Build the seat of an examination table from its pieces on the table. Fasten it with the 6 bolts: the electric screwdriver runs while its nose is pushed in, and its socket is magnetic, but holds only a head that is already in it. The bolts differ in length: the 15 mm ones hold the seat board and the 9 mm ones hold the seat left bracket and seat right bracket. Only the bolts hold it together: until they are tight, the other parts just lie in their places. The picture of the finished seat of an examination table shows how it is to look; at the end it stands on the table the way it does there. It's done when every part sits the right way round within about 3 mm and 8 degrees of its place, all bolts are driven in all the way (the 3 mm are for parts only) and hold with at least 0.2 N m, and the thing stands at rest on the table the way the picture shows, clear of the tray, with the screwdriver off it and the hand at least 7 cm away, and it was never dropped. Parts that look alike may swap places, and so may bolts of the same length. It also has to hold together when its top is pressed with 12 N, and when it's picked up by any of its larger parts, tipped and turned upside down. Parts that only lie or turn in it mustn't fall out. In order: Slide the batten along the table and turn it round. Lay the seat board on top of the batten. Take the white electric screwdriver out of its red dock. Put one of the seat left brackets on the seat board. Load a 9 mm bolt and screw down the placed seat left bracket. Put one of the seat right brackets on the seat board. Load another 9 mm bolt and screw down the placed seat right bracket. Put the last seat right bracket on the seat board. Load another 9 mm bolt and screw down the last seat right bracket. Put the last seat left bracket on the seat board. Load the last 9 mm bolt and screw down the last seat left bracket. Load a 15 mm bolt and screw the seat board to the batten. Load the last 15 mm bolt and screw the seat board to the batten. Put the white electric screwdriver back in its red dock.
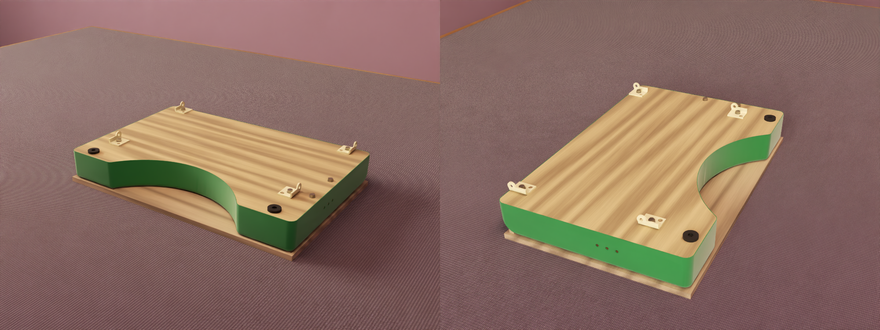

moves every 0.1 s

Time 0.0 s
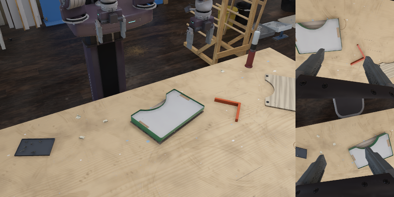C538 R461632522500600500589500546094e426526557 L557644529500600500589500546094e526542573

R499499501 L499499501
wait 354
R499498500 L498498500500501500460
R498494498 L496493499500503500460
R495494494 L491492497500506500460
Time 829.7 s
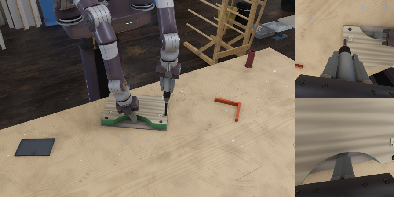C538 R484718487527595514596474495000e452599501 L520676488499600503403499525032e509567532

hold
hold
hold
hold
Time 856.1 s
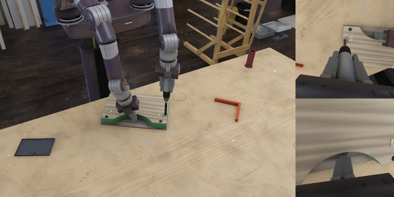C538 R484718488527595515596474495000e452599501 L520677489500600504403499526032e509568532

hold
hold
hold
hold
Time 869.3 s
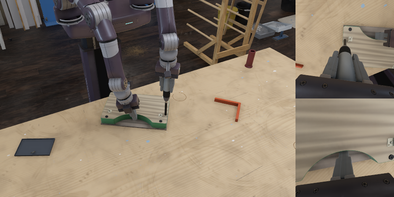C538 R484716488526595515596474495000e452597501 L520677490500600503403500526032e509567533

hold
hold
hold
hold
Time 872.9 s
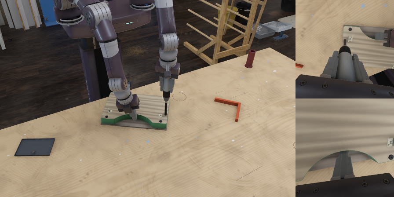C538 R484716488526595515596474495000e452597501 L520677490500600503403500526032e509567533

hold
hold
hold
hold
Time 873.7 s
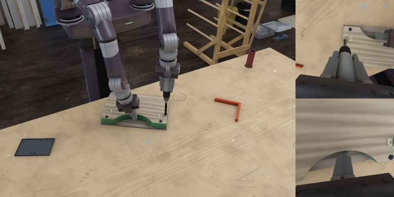C538 R484716488526595515596474495000e452597501 L520677490500600503403500525032e509567533

hold
hold
hold
hold
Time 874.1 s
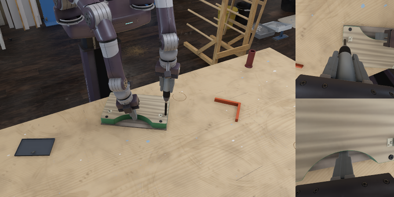C538 R484716488526595515596474495000e452597501 L520677490500600503403500525032e509567533

hold
hold
hold
hold
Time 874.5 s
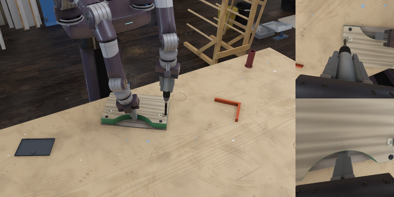C538 R484716488526595515596474495000e452597501 L520677490500600503403500525032e509567533

hold
hold
hold
hold
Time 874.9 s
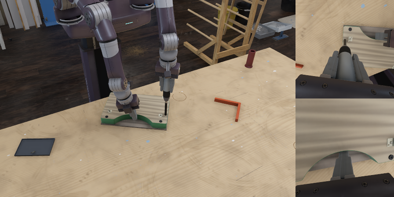C538 R484716488526595515596474495000e452597501 L520677490500600503403500525032e509567533

hold
hold
hold
L499501501
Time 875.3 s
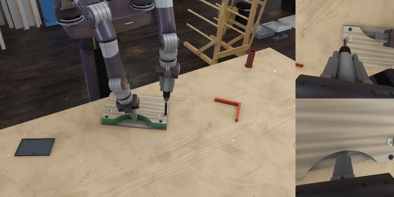C538 R484716488526595515596474495000e452597501 L520677490500600503403500525032e509567533

L499505502
hold
hold
hold
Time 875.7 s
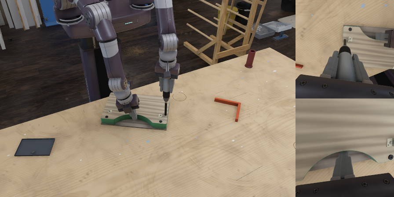C538 R484716488526595515596474495000e452597501 L520678490501600502403500525032e509567532

hold
L499499502
L499496502
L499497502
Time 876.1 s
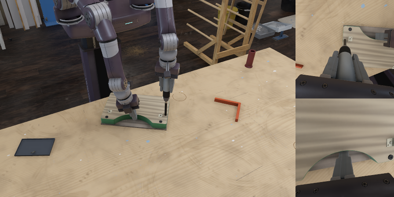C538 R484716488526595516596474495000e452597501 L520677490501600502403500525032e509567533

L500497501500501500500
L500497501500511500500
L500498501500524500500
L500498501500536500500
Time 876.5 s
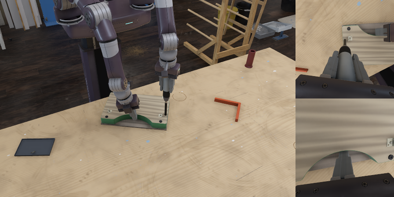C538 R484716488526595515596474495000e452597501 L520677490501600502409500542032e509566533

L500498500500544500500
L500498500500549500500
L500498500499550500500
L500498500499549500500
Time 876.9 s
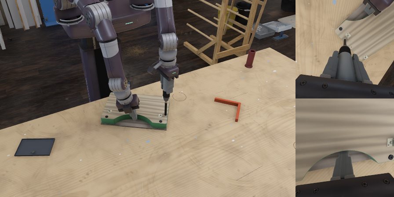C538 R484716488526595515596474495000e452597501 L520677490502600501458500591032e508566533

L499498499499549500500
L499498498500549500500
L499499498499550500500
L499499499499550500500
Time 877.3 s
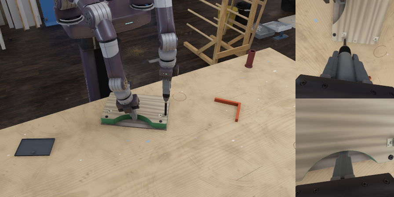C538 R484716488526595515596474495000e452597501 L520677489502600501531499595032e508566533

L498499500498549501500
L498499500499550501500
L498499500499550501500
L498499500499549501500
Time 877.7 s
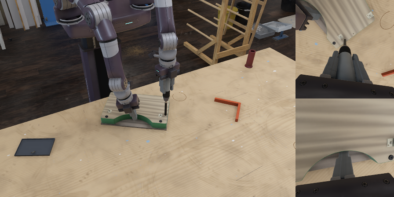C538 R484716488526595515596474495000e452597501 L520677489501600499588499548032e508566533

L498499500499549501500
L498499500499549501500
L498499501499549501500
L498499501499549501500
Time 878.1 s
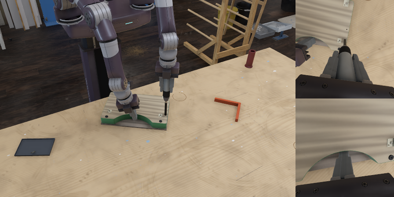C538 R484716488526595515596474495000e452597501 L519677489500600499597500476032e509566533

L498499501499550501500
L498498501499550501500
L498498502499549501500
L498499502499549501500
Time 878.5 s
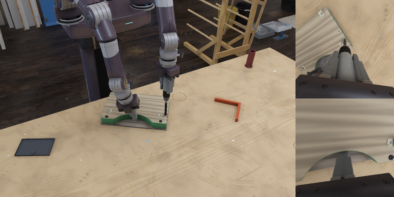C538 R484716488526595515596474495000e452597501 L519677489499600499555500416032e509566533

L498499502500550501500
L498499502500550501500
L499499502500550501500
L499499502500549501500
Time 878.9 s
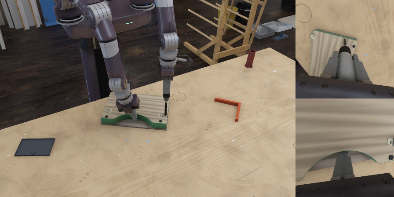C538 R484716488526595515596474495000e452597501 L519677490499600501483500402032e509566533

L499499502500549501500
L499499502500543501500
L500499502500533501500
L500499502500519501500
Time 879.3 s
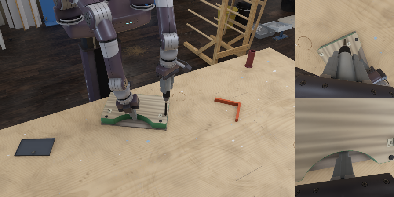C538 R484716488526595515596474495000e452597501 L519677490499600501428500431032e509566533

L499499501
hold
hold
hold
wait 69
